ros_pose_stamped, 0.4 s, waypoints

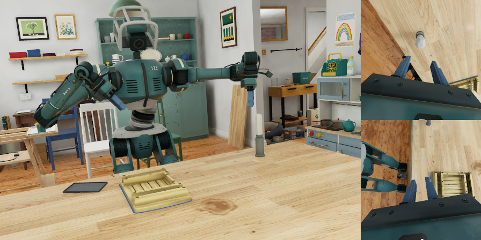R 375 -173 303, 0 64 -77, 97 17 15, 24. L 436 417 253, 0 -3 -100, 79 -62 2, 52. Base. Camera 1702 -425 447, -92 35 -16, 37 93 -8
right_pose: {position: {x: 0.3751, y: -0.1732, z: 0.3028}, orientation: {x: -0.585, y: -0.736, z: -0.267, w: 0.210}}
right_gripper: {position: 0.0237}
left_pose: {position: {x: 0.4359, y: 0.4174, z: 0.2534}, orientation: {x: 0.900, y: 0.436, z: -0.007, w: 0.014}}
left_gripper: {position: 0.0522}
base: {forward: 0.0000, left: 0.0000, turn_left: 0.000}

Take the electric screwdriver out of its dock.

right_pose: {position: {x: 0.3750, y: -0.1732, z: 0.3029}, orientation: {x: -0.585, y: -0.736, z: -0.267, w: 0.210}}
left_pose: {position: {x: 0.4456, y: 0.4501, z: 0.2376}, orientation: {x: 0.900, y: 0.436, z: 0.002, w: -0.001}}
